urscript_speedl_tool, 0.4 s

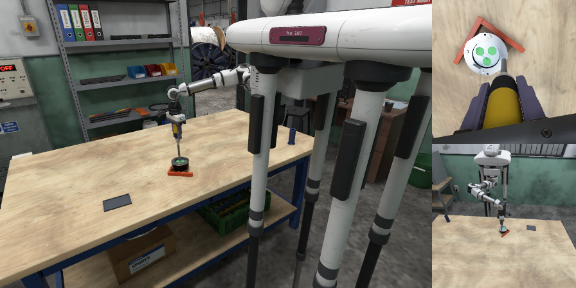R -213 492 1174, 0 100 0, -65 0 76, 33. Base. Camera 678, -1 42 91, 100 2 0

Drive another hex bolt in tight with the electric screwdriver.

speedl(in_tool([0.000, 0.000, 0.008, 0.00, 0.00, 0.00]), a=5)
rq_move(255)
set_base([0.000, 0.000, 0.000])
